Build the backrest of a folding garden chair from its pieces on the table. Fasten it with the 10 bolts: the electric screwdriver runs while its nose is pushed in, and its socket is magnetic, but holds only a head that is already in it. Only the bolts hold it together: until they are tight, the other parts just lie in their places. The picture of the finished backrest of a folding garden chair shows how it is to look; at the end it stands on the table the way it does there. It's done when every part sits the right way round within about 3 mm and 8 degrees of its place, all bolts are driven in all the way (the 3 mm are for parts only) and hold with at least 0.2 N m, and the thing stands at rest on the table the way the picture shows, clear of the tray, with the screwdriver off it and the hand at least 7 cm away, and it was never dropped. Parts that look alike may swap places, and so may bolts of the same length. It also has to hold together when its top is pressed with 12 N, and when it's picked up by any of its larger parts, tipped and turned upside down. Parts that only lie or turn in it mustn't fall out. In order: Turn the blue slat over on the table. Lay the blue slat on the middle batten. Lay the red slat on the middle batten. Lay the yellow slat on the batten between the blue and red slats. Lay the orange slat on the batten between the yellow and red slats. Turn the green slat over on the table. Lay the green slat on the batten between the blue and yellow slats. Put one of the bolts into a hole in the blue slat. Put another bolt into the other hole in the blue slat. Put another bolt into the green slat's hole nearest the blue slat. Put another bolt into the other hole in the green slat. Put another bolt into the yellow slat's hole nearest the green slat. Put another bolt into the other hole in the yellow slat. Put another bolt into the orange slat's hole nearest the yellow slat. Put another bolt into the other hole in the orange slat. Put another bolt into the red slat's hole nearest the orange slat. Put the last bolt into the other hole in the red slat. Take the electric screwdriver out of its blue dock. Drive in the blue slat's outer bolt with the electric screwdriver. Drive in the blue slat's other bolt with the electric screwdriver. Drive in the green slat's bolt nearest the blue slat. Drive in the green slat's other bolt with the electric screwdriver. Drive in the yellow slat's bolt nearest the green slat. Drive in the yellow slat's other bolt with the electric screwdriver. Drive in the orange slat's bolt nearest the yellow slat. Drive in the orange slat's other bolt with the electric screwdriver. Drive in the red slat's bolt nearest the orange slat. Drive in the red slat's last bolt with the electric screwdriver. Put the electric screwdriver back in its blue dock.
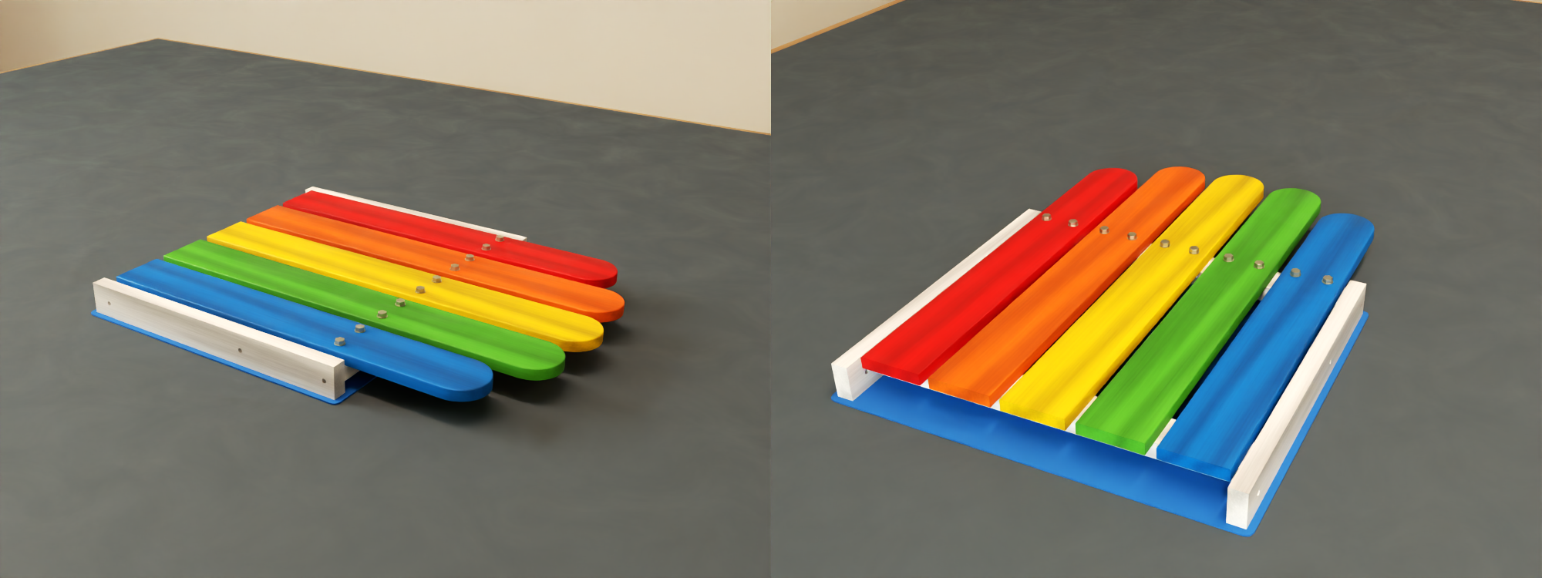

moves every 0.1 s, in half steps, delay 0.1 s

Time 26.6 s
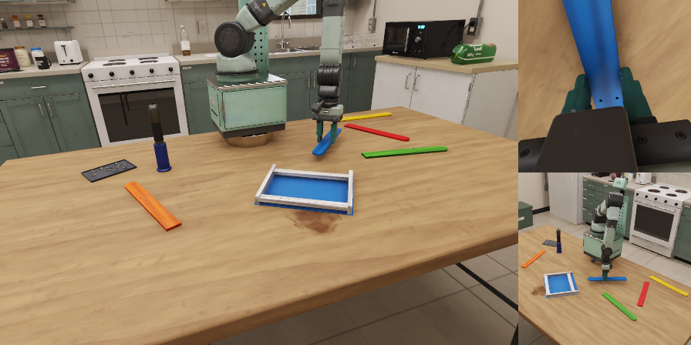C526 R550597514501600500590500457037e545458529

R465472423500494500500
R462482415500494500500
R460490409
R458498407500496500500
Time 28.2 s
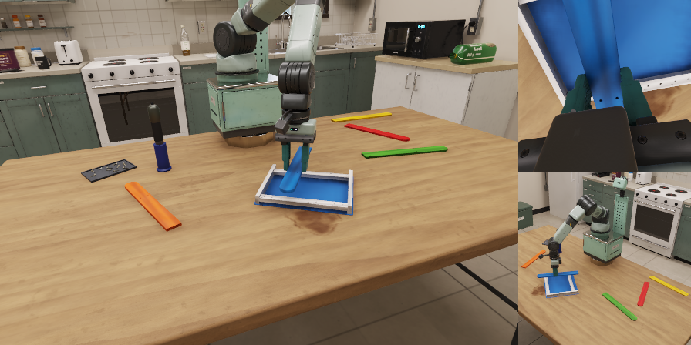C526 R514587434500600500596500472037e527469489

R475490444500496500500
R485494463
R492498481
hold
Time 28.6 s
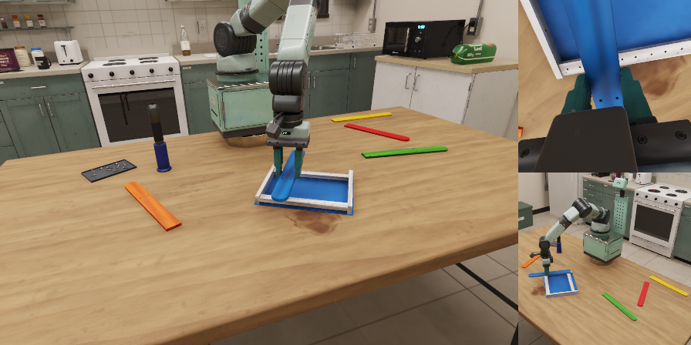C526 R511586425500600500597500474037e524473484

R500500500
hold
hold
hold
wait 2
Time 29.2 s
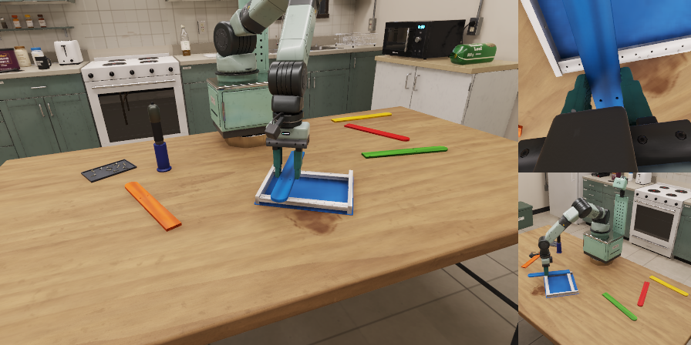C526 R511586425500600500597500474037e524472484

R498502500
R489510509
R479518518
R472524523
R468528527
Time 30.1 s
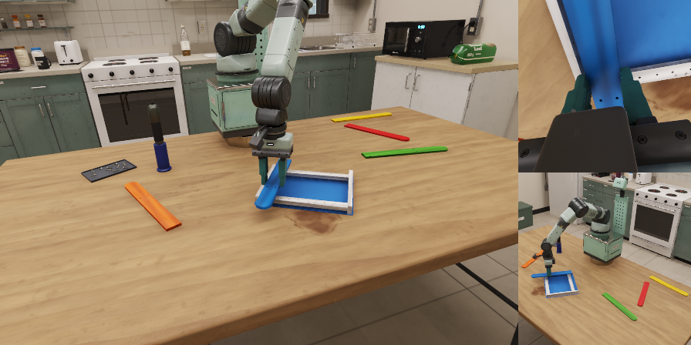C526 R501596433500600500597500474037e519473480

R494516505
R498512500
hold
hold
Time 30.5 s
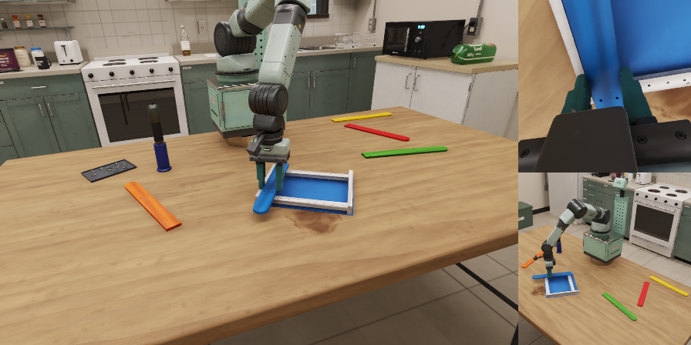C526 R500599433500600500597500474037e518475479

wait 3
Re494496499
R500502500
hold
R500502500
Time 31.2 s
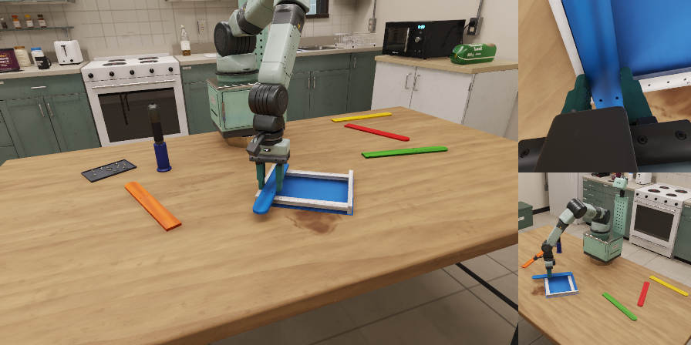C526 R500599433500600500597500474037e517475479

R498502500
R498504500
R500504500
hold
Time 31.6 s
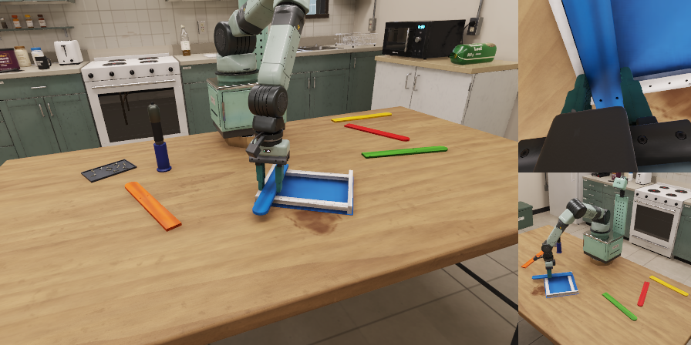C526 R500600433500600500597500474037e517475478

R500502500500500500514
R500502500500500500509
hold
hold
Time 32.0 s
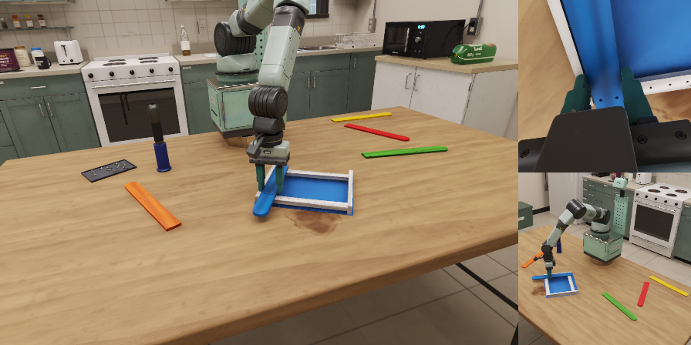C526 R500600433500600500597500474050e517475478

hold
hold
R498498500
R500492500
R500488500
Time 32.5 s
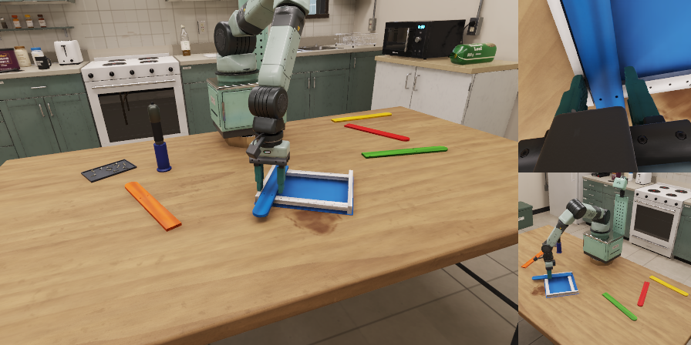C526 R500600433500600500597500474046e517475478

R500488500
R500490500
hold
hold
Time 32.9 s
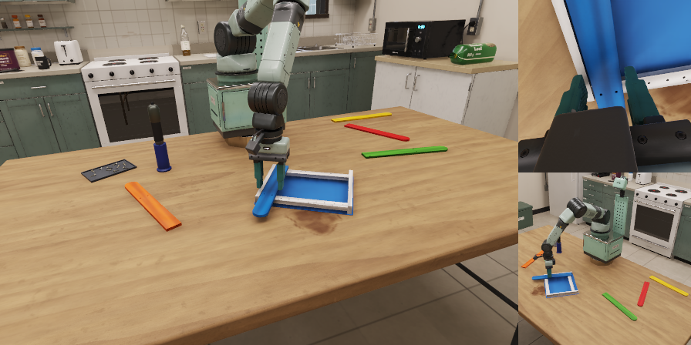C526 R500598433500600500597500474046e517473479

hold
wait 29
R500496500
R500484502
R498468502
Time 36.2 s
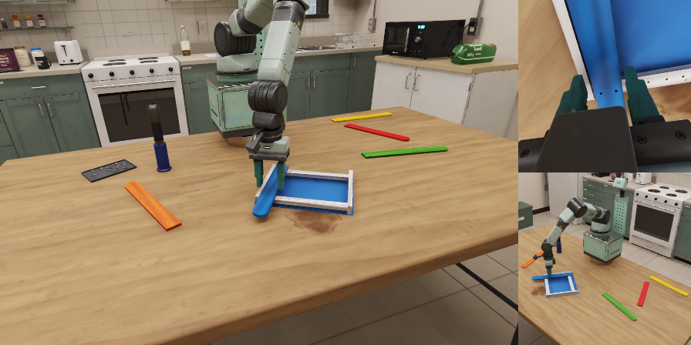C526 R500596433500600500597500474046e518472480

R498452500
R498442500
R500442502
R502450504
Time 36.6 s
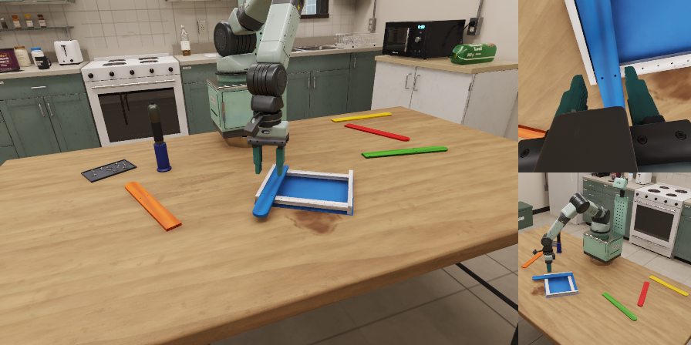C526 R499585434501600499597499474046e518465485

R500466502
R502482500
hold
R500498498
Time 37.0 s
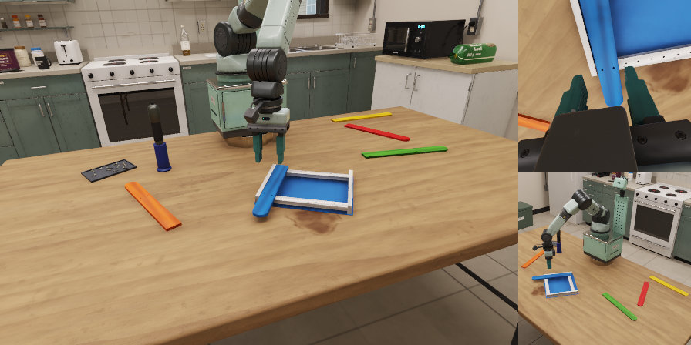C526 R500580434500600500597500474046e518462487

hold
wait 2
R506500499498502500500
R519502492494504499500
R543504484490510495500
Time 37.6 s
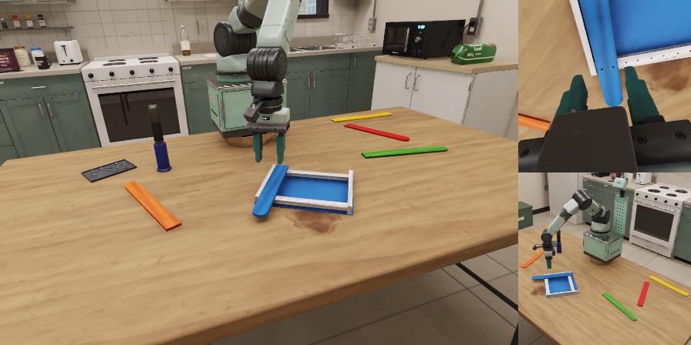C526 R501580434500600498596499473046e519462488

R566506476483516489500e507496509
R588506472479522486500
R608502470474530482500e516494519
R622496475472536480500
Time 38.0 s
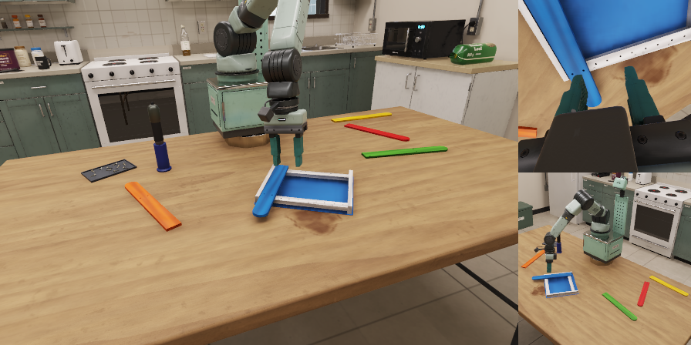C526 R517581428508599485591487461046e522461491

R639490482472542474500e525492528
R652486497475546470500e525492530
R666480517477550468500
R664478542483554467500
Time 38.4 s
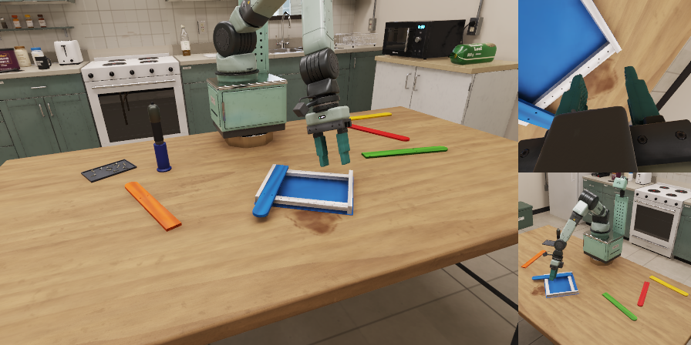C526 R549579426518591461568461439046e529460498

R655478569489558469500e536494547
R641482596498554472500
R643488624506542475500
R634500649515530483500e543508556
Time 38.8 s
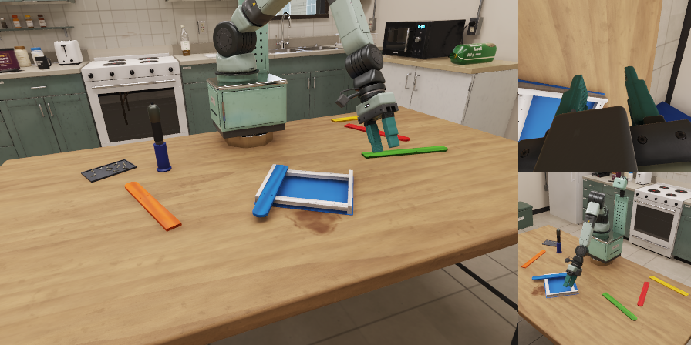C526 R582574443518584449528446421046e537460509

R619508668519522490500
R601510686526518494500e537510559
R577508692530518497500
R560508704532516503500e527508556
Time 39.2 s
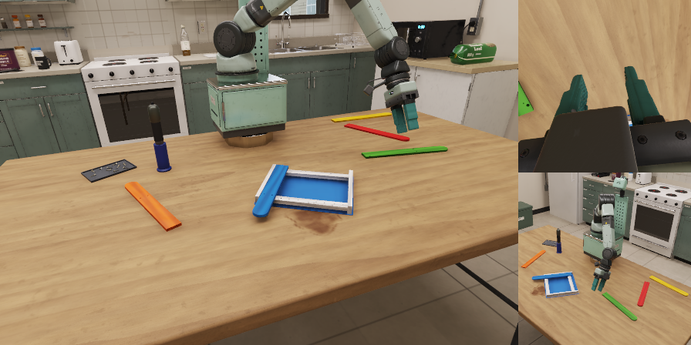C526 R606576482516590461510459409046e545462522

R539504695533512507500e525508554
R524500687533508509500
R513496670531506511500e513506539
R506492654529504511500
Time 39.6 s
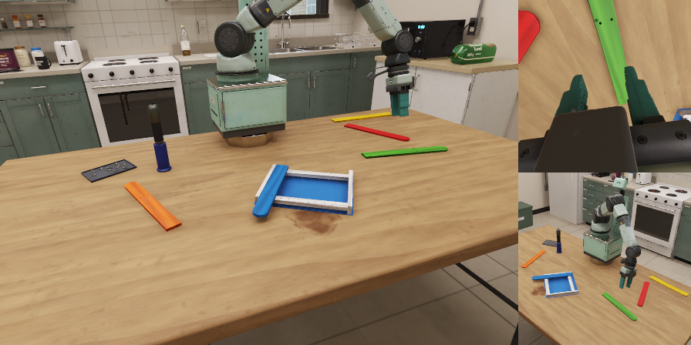C526 R614576525508598483503482402046e550463533

R497492621523504510500
R494494593517502509500e506502524
R495494559512500505500
R497496530
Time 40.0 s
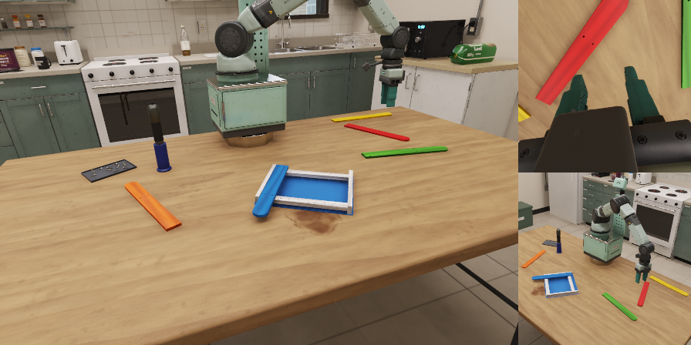C526 R613574550501600498502498400046e551464538

hold
hold
hold
hold
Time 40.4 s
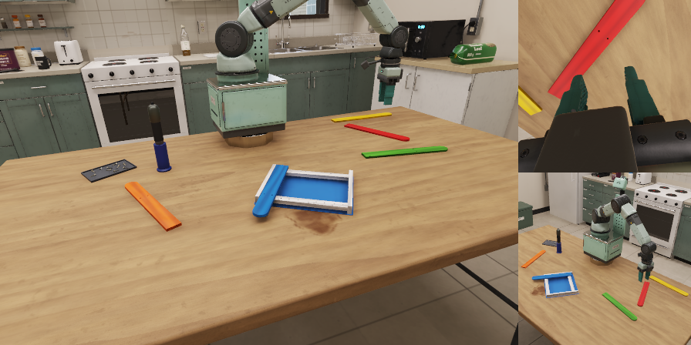C526 R613574552500600500502500400046e551464538

R500500500
R500500500500502500506
R500504502500508502500
R500508504500516504515
R501512506501526506500
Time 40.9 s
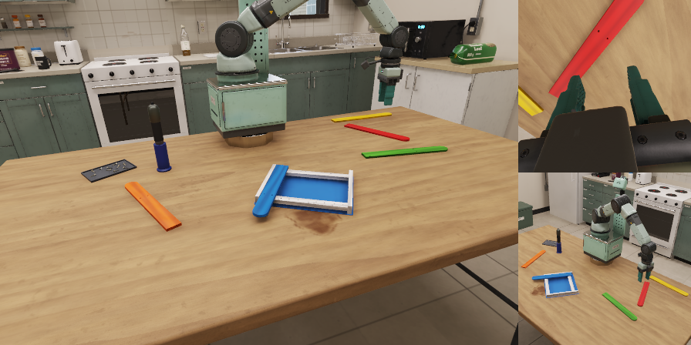C526 R613575553499600500497500400059e552465539

R501514506501532508510
R501516506501532508500
R503516506503534508506
R501518506503536508500
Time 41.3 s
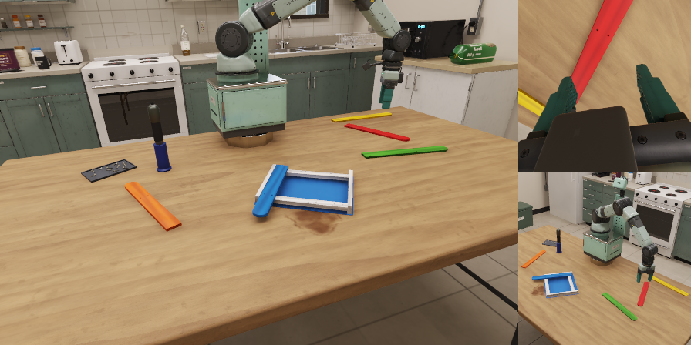C526 R613578554494600502474500403078e554469541

R501518508503534508500
R501516510503534508500
R501516508505536508500
R503516506505534506500
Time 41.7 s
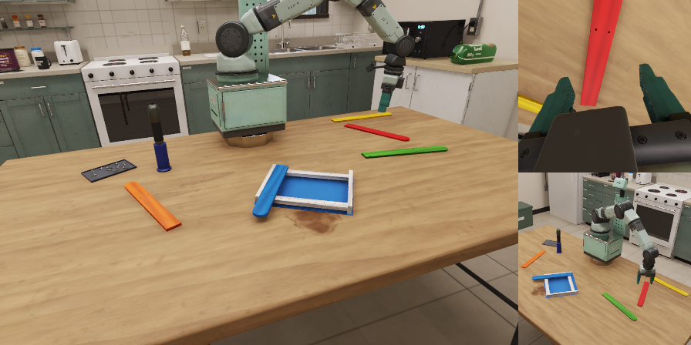C526 R613582556488599506449500414078e557474542

R501516506505534506505
R501514508505530506500
R501512506505526506500
R500510504504518504500
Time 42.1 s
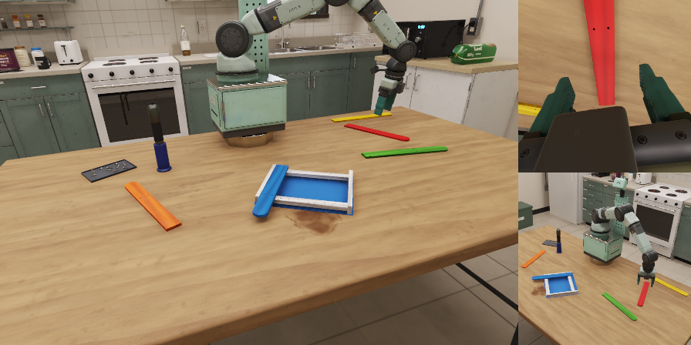C526 R614585558486598513429499429083e558477541

R502506500502510502497
hold
R502500500500502500500
hold
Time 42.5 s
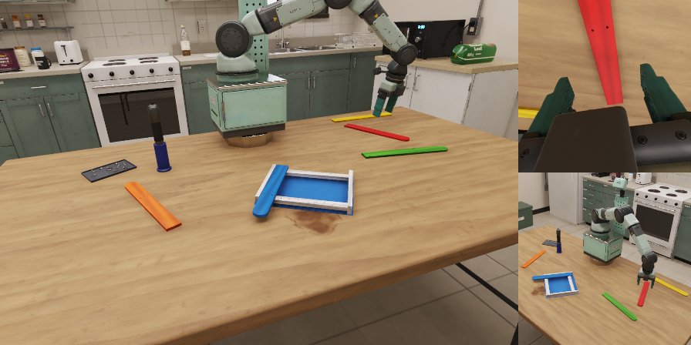C526 R614586558486598515424499435080e558478541

hold
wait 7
R504508496498500498486
R513522487493500495500
R522536476489500491475
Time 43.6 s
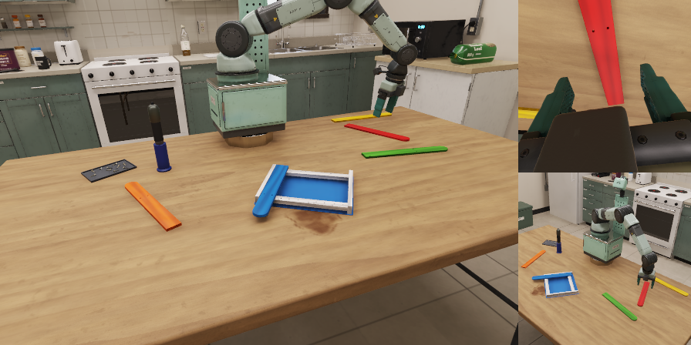C526 R615587557487598514424499435074e559479541

R525546470487500487500
R527550467487500485495
R523552470487500487500
R518546474489500491500
